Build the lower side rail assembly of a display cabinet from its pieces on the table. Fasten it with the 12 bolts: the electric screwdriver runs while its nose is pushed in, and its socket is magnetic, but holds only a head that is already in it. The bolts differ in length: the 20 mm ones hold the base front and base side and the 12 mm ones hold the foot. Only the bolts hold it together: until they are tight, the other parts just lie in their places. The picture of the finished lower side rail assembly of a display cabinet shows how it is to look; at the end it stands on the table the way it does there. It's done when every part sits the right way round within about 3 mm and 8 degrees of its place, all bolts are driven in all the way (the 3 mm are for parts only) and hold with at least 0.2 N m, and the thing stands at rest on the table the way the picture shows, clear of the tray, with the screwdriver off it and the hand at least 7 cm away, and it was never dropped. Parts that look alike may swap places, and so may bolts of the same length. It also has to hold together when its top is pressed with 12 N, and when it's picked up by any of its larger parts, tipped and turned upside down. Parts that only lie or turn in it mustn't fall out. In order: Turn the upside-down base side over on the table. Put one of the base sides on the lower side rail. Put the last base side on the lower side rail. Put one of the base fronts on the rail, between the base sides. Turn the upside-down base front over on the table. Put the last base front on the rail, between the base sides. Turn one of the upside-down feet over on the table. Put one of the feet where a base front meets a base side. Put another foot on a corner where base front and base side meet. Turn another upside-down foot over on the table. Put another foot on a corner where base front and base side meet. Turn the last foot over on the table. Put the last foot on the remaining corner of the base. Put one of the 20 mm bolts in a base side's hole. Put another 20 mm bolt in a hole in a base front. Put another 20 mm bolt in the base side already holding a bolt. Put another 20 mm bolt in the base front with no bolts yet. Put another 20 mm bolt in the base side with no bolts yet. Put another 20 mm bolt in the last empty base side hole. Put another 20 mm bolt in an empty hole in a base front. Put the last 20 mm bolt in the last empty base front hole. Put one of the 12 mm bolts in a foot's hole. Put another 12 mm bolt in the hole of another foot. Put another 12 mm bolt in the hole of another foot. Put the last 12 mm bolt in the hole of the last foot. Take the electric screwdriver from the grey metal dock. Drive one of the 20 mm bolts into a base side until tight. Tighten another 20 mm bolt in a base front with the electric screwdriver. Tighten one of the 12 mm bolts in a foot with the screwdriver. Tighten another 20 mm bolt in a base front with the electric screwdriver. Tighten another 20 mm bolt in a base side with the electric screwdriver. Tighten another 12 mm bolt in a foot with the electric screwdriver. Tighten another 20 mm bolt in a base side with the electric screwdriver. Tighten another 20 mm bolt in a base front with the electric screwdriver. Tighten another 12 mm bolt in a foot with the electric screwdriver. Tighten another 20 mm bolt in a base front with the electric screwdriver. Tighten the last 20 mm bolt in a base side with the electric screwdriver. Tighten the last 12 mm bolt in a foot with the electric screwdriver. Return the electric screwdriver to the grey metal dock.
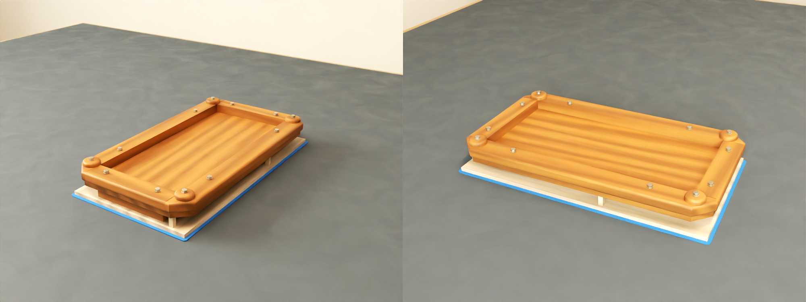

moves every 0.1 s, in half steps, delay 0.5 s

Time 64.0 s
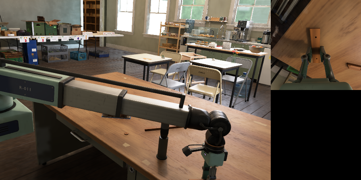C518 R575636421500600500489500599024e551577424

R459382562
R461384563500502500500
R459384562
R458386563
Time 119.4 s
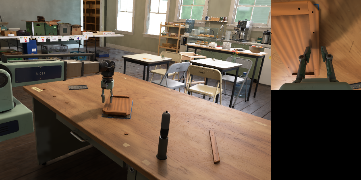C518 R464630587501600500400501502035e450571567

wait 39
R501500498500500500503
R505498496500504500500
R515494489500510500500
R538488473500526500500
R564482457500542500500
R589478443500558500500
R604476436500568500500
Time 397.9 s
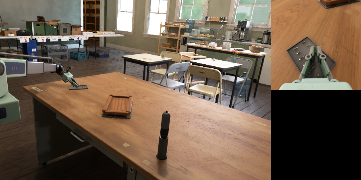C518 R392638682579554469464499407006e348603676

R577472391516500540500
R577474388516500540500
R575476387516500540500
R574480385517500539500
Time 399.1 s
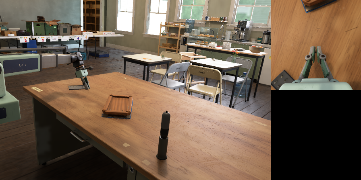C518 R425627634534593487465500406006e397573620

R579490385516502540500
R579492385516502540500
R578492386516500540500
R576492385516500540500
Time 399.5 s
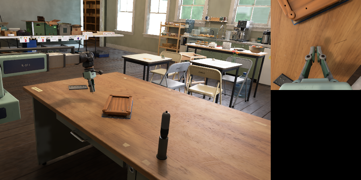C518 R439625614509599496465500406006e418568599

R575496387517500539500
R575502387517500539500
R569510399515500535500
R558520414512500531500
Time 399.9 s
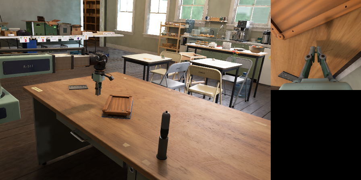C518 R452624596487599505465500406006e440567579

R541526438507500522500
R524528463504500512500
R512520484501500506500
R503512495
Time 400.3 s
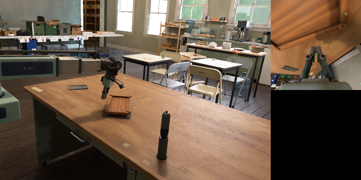C518 R463624580469594513464501407006e460569560

hold
hold
hold
hold
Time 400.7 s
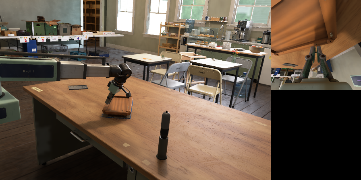C518 R468628572459590516464501407006e470574552

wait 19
R501502498
hold
R501504498
R501504498
R501506498
R501508498
R500510500
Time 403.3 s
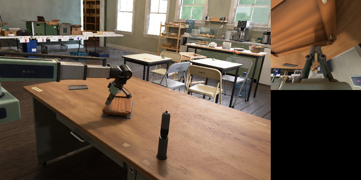C518 R468629572459590516464501407006e470575552

R500510500
R500510500
R500508500
R500506500500500500515
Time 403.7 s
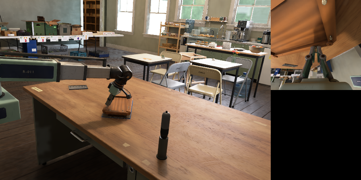C518 R468630572459590516464501407006e470576552

R500504500500500500503
hold
hold
hold
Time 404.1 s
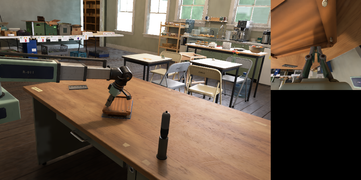C518 R468631572459590516464501407006e470577552

hold
hold
hold
hold
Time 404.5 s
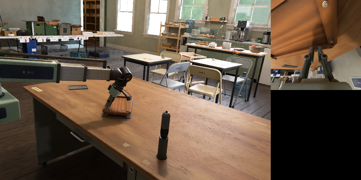C518 R468632572459590516464501407009e470578552

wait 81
R500500500500500500505
R500496500
R500492500
R499484502
R499476502500500500497
R500466500
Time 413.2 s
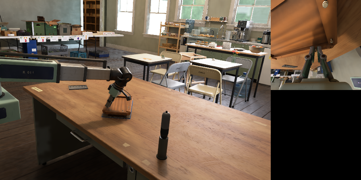C518 R468632572459590516464501407008e470578552

R500460500
R501458498
R501462498
R501474498
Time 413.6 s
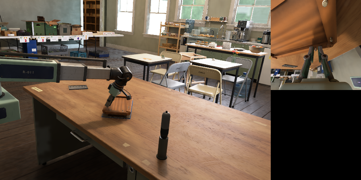C518 R468630572459590516464501407013e470576552

hold
hold
hold
hold
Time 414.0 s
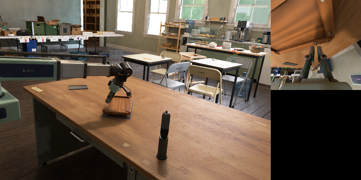C518 R469623571460590516464501407009e470571552

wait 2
B500501500
B500506500
B500515500
B500526500
B500536500
B501545500
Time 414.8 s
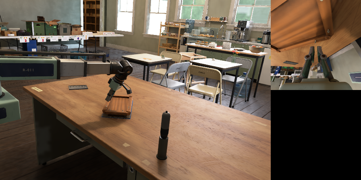C518 R469622571459590516464501407009e470569552

B501553500
B500559500
B500564500
B500568500
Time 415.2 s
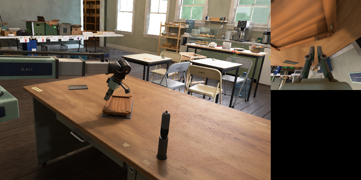C518 R463622577459590516464501407009e463569558

B500570500
B501571500
B501570500
B500567500
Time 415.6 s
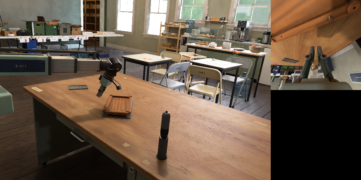C518 R447622593459590516464501407009e447569576

B500562500
B500556500
B500550500
B500542500
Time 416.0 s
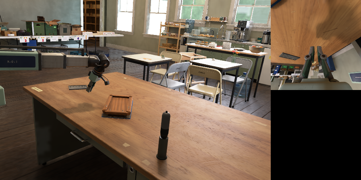C518 R424622617459590516464501407009e426569597

B500533500
B500522500
B500512500
hold
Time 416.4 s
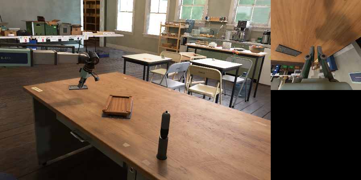C518 R407622634460590516464501407009e409569614

hold
R500500500
hold
hold
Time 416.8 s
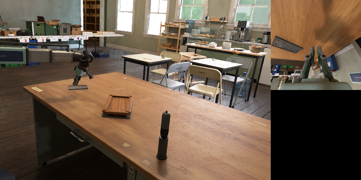C518 R400622641460590516464501407009e401569622

hold
hold
hold
hold
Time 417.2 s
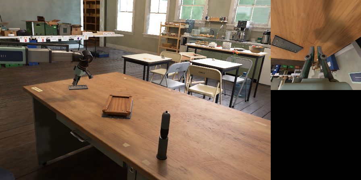C518 R400622641459590516464501407009e401569621

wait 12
R500500500500500500504
R499502504500502497500
R497504510497504493500
R498510528493512483500
R497516549486524471500
R494520571477534459500
R492522587471540450500
R491522596465544446500
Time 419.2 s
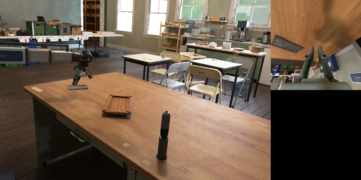C518 R399622642461590516464501407013e401569622

R491522599462546446500
R491522599458546448500
R490522601454546450500
R489522602452546454500
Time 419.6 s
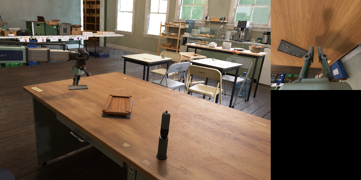C518 R398625651480597511450499414013e390568632

R486522603450546457500
R486522603446546462500
R487520601444546465500
R487524594445544471500
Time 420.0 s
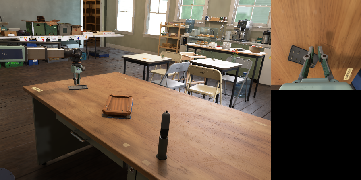C518 R396629669512598486427499432013e375571656

R489526585448540476500
R491528565458532483500
R493526544473520490500
R495520524485510494500
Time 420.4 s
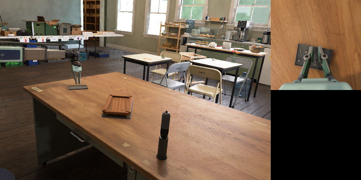C518 R394632686524585453412499453013e368580688

R497512508494504498500
hold
R500500500
hold
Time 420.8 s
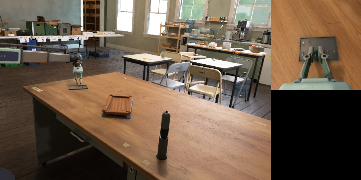C518 R393636696522571433405499468013e369592713

hold
hold
hold
hold
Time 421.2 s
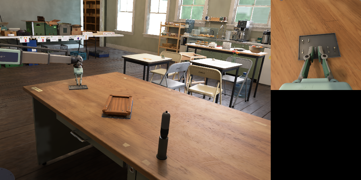C518 R392637697521569431405499469013e369594715

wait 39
R500502500
R500504500500498500500
R502508501
R502512501500496500500
R502516501500496500500
R500514500500496500500
R500512500
hold
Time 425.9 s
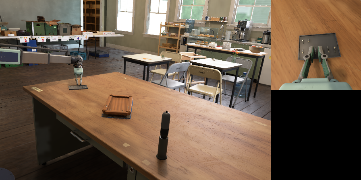C518 R392638697522569431405499469013e369594715

R500504500500500500487
hold
hold
hold
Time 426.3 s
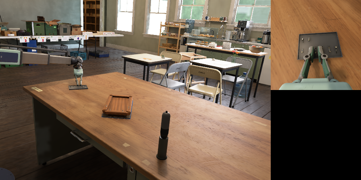C518 R392640697523569432406499467013e369596715

R500498500
hold
hold
R501502498
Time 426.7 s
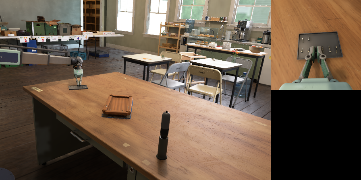C518 R392640697523569432406499467006e369597715

hold
hold
hold
hold
hold
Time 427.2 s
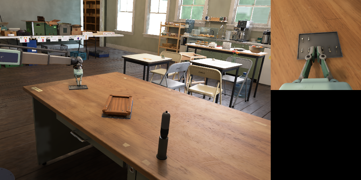C518 R392640697523569432406499467006e369596715

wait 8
R500498500
R500494500
R501486498
R502478497
R516472487506500502500
R537470475515502503500
R563468456526504508500
R583466441535506510500
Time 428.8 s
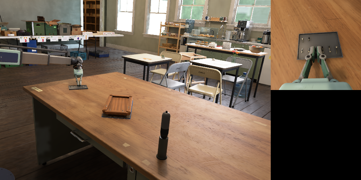C518 R392640697523569432406499467006e369596715

R596468430541508512500
R602470425542508513500
R607476421545508512500
R611480419545508512500
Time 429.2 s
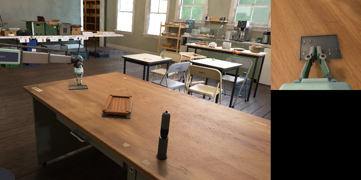C518 R396636695522572435405499467006e374590710

R612484418546508511500
R614488419546508511500
R614488419547508509500
R614492419547508509500
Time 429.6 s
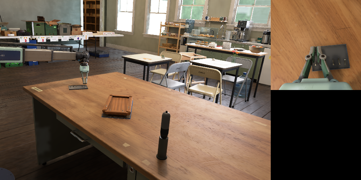C518 R413630682513588454404499472006e391578690

R614490419547510509500
R614488419546510508500
R612488418546510508500
R613492416547508506500
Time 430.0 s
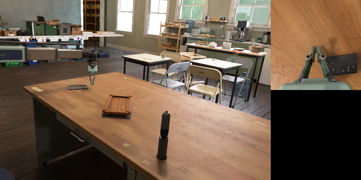C518 R431628669505597477403499476006e411572667

R613492416547508506500
R613490416547508506500
R612488418547508506500
R614490419548508505500
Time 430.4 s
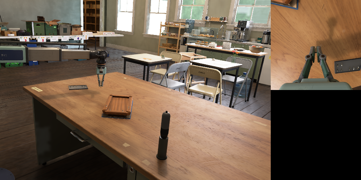C518 R447627658500600499402500480006e430569643

R614494419548510505500
R614498422547510503500
R602508428542508503500
R586518441535506503500
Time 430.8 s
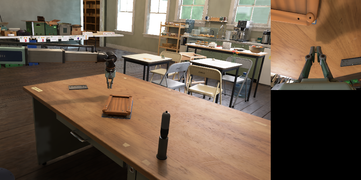C518 R465626645496597525401500485006e448570619

R559526458524504500500
R535528475514502500500
R514522488
hold
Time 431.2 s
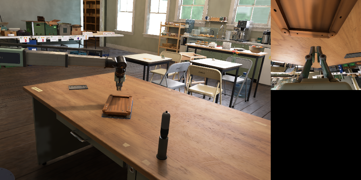C518 R483625632496587550401501490006e465575596

hold
hold
hold
hold
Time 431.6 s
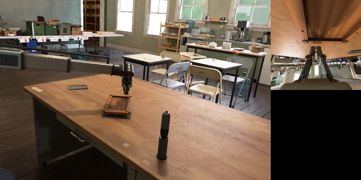C518 R493628626496579561400501492006e472581587

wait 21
R500502500
R502504501501502498500
R502506501
R500506500500500497500
R501508498
R501508498
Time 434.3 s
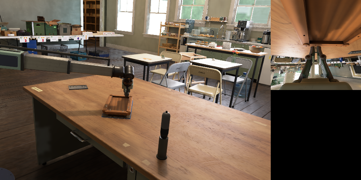C518 R493630625496579561400501492006e472582586

R500510500
R500508500
R500506500500500500514
R500504500500500500503
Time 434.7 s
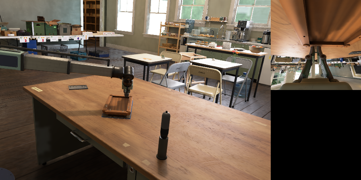C518 R493631625497579561400502492006e472583586

hold
hold
R500500500
hold
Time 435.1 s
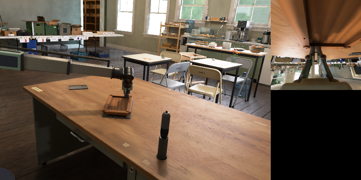C518 R493632625497579561400502492006e472584586

hold
R500500500
hold
hold
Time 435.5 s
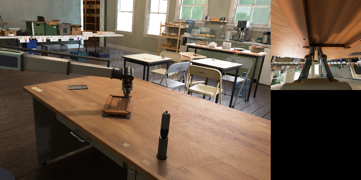C518 R493632625497579561400502492009e472584586

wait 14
R500500500500500500505
R500496500
R500492500
R499484502
R495478504
R481470513493498500500
R460468526484498498500
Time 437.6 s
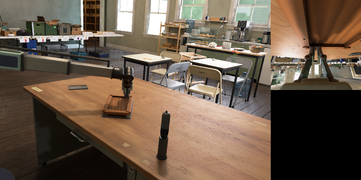C518 R493632625497579561400502492008e472584586

R432472545474496499500
R408480557465494497503
R393490569458492497503
R384500575455492495503
